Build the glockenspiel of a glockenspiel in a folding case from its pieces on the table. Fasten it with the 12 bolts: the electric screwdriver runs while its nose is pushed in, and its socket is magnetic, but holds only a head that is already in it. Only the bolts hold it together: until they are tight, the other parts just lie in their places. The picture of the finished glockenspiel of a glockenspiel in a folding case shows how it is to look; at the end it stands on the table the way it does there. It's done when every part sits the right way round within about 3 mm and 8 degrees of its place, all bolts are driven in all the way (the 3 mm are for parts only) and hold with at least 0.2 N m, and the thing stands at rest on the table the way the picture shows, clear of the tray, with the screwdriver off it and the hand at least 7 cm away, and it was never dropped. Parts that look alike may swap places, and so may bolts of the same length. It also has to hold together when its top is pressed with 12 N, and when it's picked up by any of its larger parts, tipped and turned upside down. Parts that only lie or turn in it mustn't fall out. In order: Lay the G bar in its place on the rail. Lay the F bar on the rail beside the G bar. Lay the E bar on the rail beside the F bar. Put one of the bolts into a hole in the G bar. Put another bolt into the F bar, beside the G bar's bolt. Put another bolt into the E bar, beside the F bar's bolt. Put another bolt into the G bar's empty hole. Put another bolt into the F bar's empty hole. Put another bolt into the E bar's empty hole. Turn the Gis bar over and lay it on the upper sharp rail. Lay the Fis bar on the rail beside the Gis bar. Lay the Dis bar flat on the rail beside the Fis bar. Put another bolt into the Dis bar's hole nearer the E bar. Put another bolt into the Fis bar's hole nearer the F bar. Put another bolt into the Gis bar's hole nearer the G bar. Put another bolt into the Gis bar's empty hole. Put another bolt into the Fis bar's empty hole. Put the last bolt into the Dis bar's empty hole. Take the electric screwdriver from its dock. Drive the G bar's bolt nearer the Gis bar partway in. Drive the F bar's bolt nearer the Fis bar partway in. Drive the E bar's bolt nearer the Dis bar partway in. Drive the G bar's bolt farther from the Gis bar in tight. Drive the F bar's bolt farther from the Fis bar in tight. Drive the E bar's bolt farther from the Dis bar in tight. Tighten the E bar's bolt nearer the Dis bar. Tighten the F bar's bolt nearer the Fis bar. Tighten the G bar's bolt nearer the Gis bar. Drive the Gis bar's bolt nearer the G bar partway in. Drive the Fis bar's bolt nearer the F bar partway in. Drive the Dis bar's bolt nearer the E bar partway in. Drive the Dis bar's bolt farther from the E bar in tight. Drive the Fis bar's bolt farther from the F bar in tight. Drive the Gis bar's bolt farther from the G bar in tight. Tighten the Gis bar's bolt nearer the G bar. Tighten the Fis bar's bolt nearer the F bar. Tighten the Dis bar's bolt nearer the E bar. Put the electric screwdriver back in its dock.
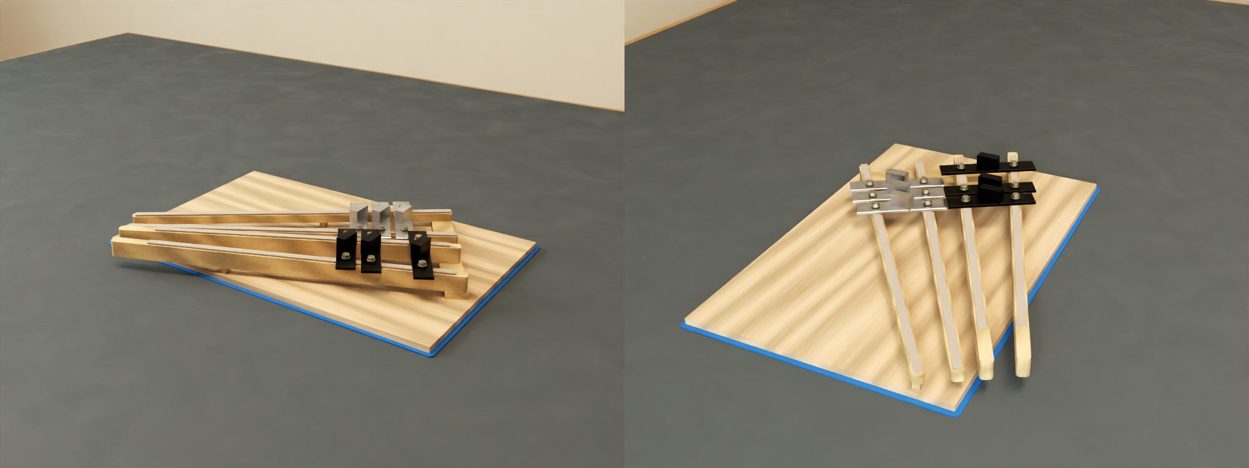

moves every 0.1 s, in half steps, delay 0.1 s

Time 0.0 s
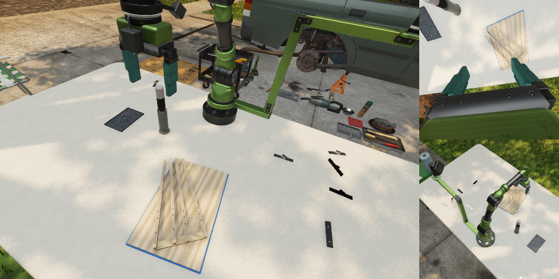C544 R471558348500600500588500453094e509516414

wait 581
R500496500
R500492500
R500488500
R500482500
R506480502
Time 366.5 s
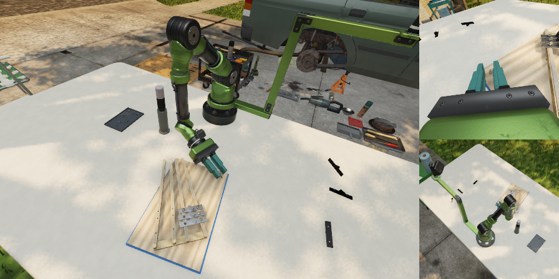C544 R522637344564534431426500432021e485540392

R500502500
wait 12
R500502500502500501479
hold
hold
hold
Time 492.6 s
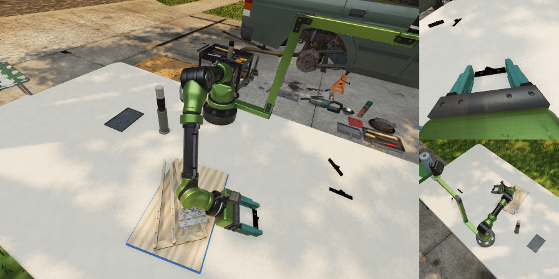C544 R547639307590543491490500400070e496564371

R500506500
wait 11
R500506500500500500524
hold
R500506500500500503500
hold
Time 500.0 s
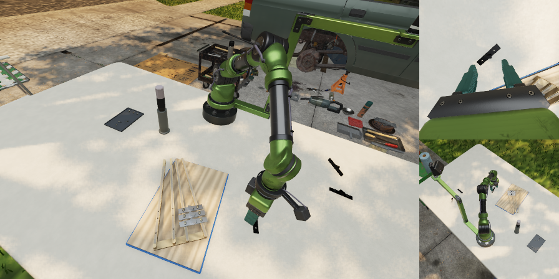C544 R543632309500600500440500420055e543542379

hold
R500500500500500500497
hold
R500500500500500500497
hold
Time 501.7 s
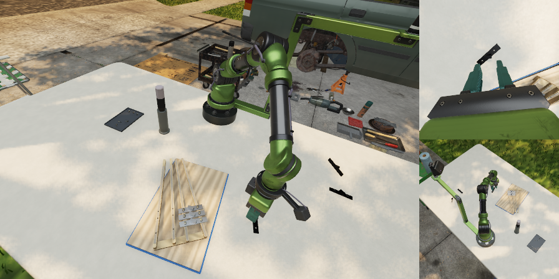C544 R543632309500600500440500420034e543542379

R504514498500500500503
R505520497
R505522497
R504522498
R501524498500500500495
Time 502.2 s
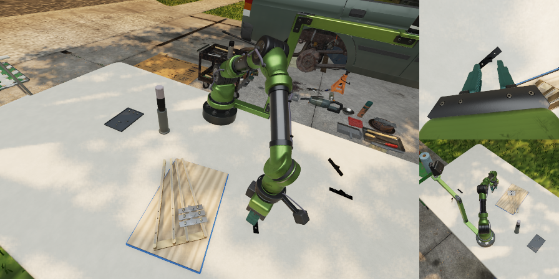C544 R543636308500600500440500420037e543544378

R501522498
R501514498
R500508500500500500505
R499504502500500500468
hold
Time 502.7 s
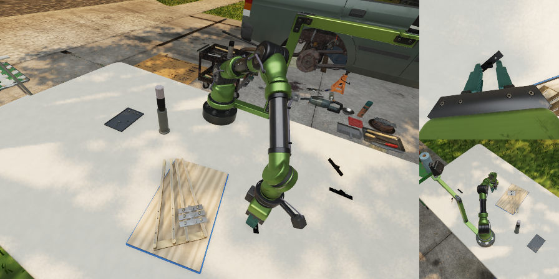C544 R544641308500600501440500420032e544547377

hold
hold
hold
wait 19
R500498500
R500496500
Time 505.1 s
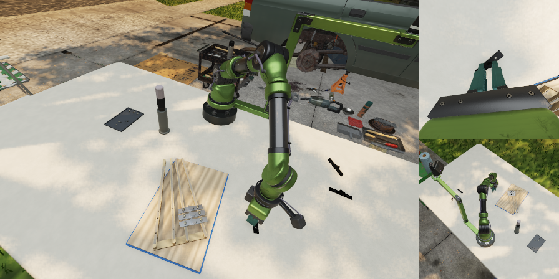C544 R544641308500600500440500420017e544547377

R500492500
R500486500
R500480500
R496474499500502500500
R487470500500506500500
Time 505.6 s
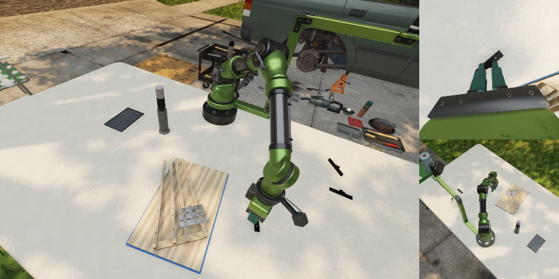C544 R544637308500600500439500420017e544545377

R472464503500514500500
R456460504500524500500
R436458503500534500500
R424462506500542500500
R417466506500546500500
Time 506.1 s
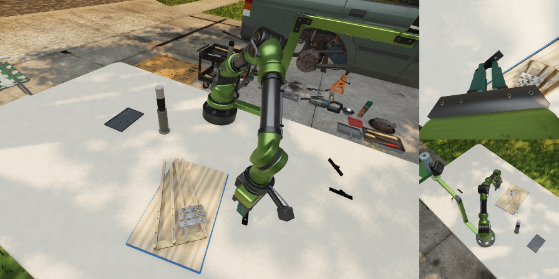C544 R532627309500600500424500435017e540540380

R412472505502548501500
R407480506502552501500
R404488506500552500500
R403496508500552500500
R403504508500552500500
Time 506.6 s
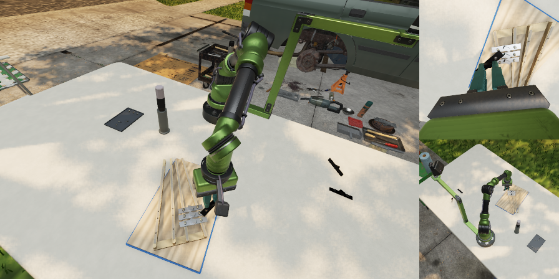C544 R507621310500600500403500478017e532538380

R405512507499552502500
R409516505499548502500
R424524504500540500500
R441528504500532500500
R461528505499522502500
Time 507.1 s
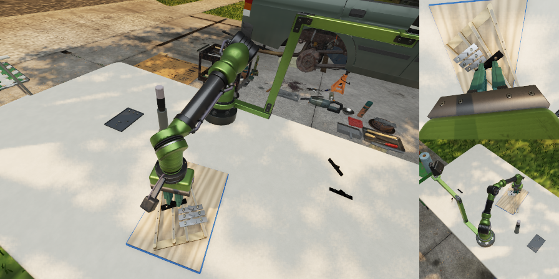C544 R483626312500600501402500521017e523544375

R476524501499512502500
R489522501
R497518500
R500512500500500500500
R500508500
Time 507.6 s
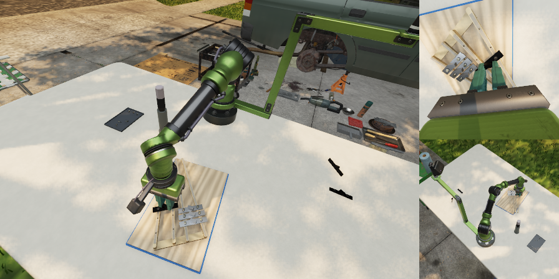C544 R479632313499600500404499529017e520547373

hold
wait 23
R500502500
R501504498
R500506497
R498508499
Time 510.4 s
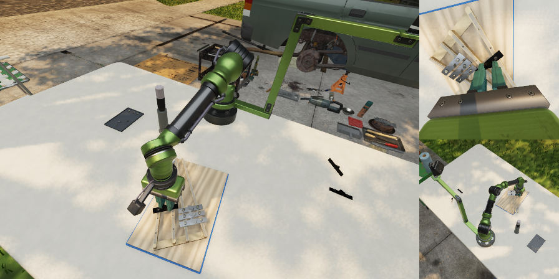C544 R479633312500600500404500529017e520548373

R498508499
R500506500
hold
hold
hold
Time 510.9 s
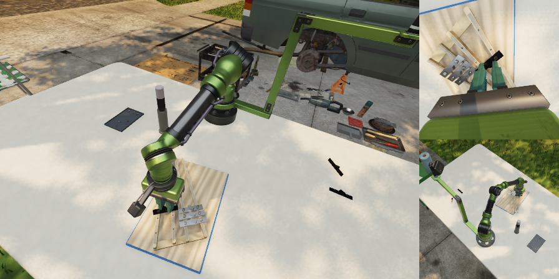C544 R479634312500600500404500529017e520549372

hold
hold
hold
hold
hold
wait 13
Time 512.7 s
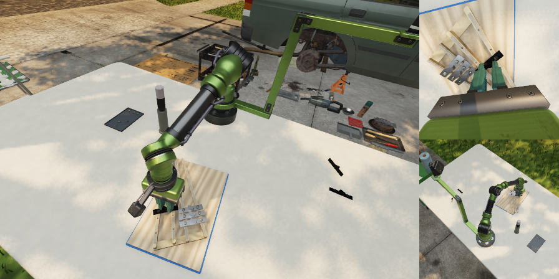C544 R479634312500600500404500529017e520549372

R500502500500500500515
R500502500500500500509
hold
hold
hold
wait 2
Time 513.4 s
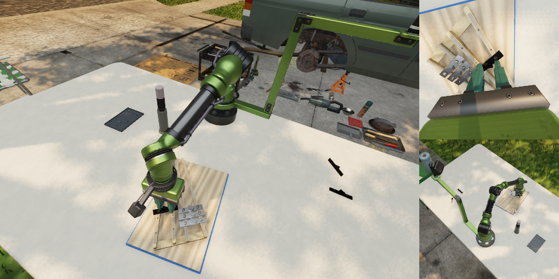C544 R479634312500600500404500529026e520549372

hold
hold
hold
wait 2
Re505504497
hold
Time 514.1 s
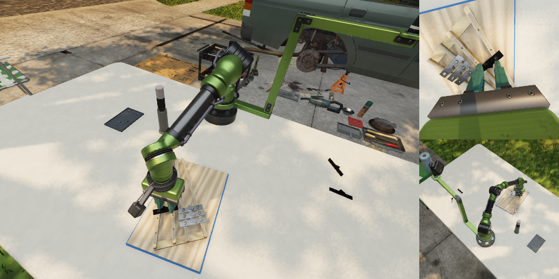C544 R479634312500600500404500529026e520549372

hold
hold
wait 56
R500498500
R500494500
R500488500
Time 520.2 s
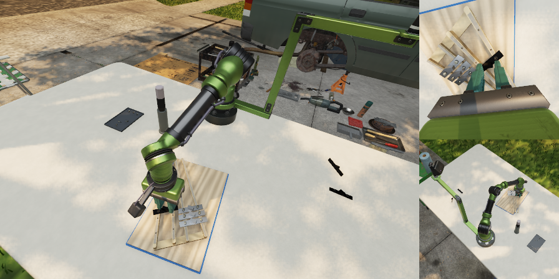C544 R479634312500600500404500529026e521549372

R501484498
R503478500
R507472501500496500500
R522470502500490500506
R540470504500484500500
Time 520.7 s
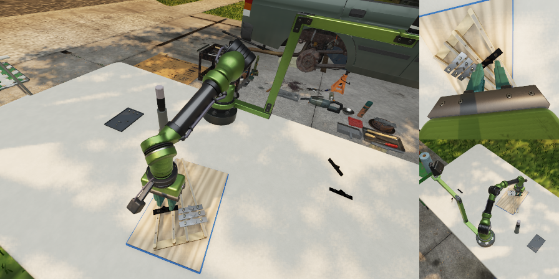C544 R479629312500600500404500528026e521547373

R558470507500474500500
R575474511500464500500
R589480513503460500500
R594486513503456500500
R597490512500454500500
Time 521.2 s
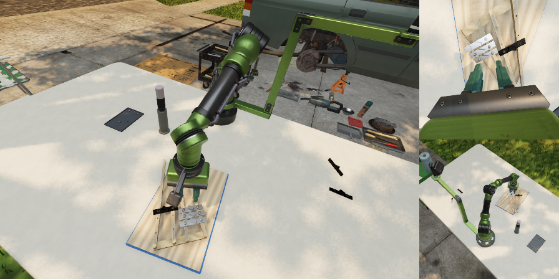C544 R497622314499600500400499502032e530538380

R597496512500452500500
R599500514501450498500
R599500514501450498500
R597498512500450500500
R598500511500450500500
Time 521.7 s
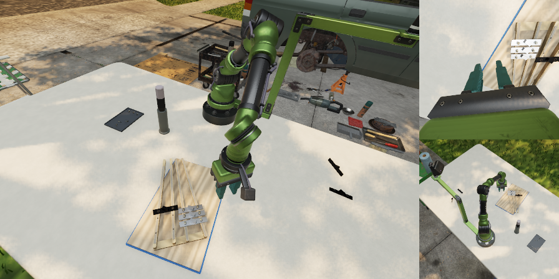C544 R523621318500600500410500457032e539532388

R600500512500448500500e518492516
R600500512500448500500e509494512
R600500512501448498500e503496505
R600500512501448498500
R597500512500450500500e508504499
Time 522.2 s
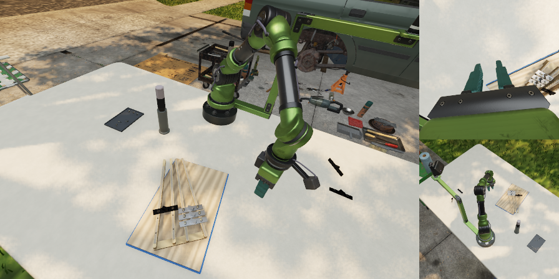C544 R551621321499600500441500419032e544530392

R599500514500452500500
R594498513500454500500e509510492
R596500514501452498500e508514486
R594500513501454498500e512520484
R599500514500456500500e521524483
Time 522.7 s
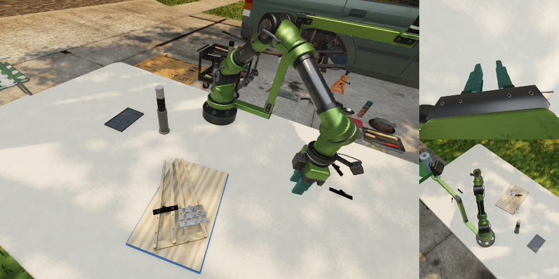C544 R577621325499600500484500401032e547533390

R597502512498456499500e525530481
R597504512498458499500e524538476
R594510513500460500500e527546473
R593520512500462500500e534556473
R590528512501464498500e538562477
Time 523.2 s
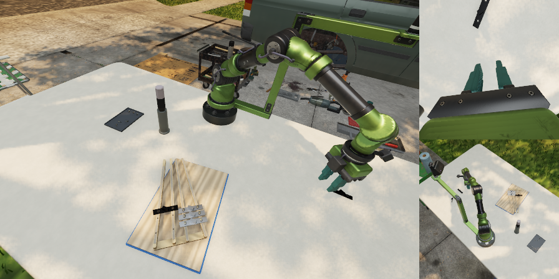C544 R604622329499600500525500403032e554542384

R581532510501468498500e539566480
R565532508498476499500e534560486
R548530507498482499500
R530524503500488500500e516534492
R514516501
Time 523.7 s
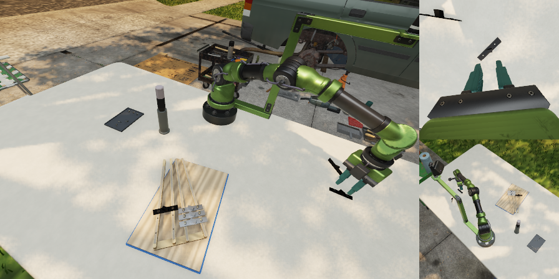C544 R623630331499600500549500413032e564558380

R504508498
hold
hold
hold
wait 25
R500504500
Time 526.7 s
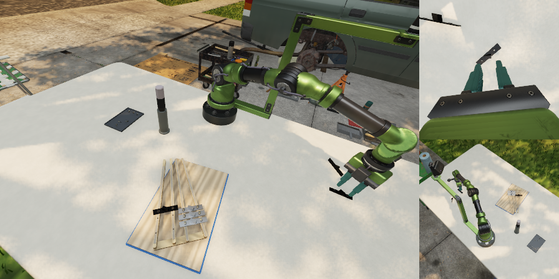C544 R625632332499600500551500414032e565561379

R502510501
R502518504
R503522505
R503524502
R503524502
